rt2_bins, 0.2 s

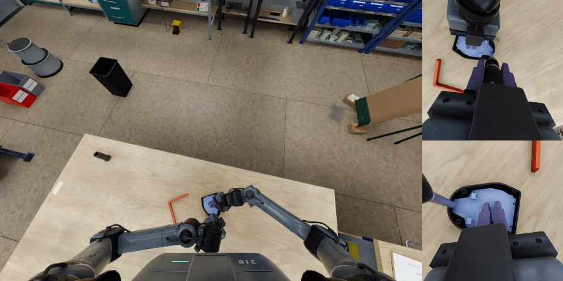R 166 -3 51, -18 61 -78, 79 56 26, 9. L 99 -28 193, 11 -14 -98, -83 -56 -1, 32. Base. Head 0 69. Camera 216 0 970, 36 0 -93, 0 -100 0

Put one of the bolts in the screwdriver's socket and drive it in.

0 128 128 128 128 128 128 228 128 128 128 128 128 128 255 128 128 128 128 128
